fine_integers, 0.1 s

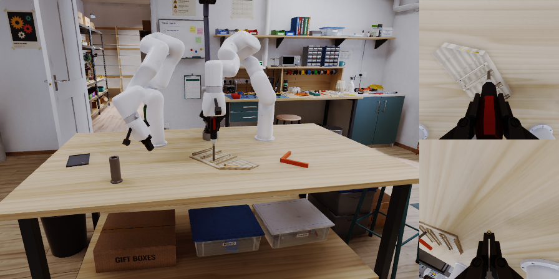R 278 -360 826, 0 45 -89, -73 -61 -30, 2. L 407 -59 950, 1 0 -100, 0 -100 0, 28. Camera 1562 -283 1245, -94 17 -30, 17 98 0
27814,-35975,82578,-24794,10809,2547,181,40724,-5911,95012,-31378,-65,-173,2826

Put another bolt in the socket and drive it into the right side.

28346,-33126,82657,-25574,6682,1707,0,40636,-5881,94520,-31417,-31,-178,9
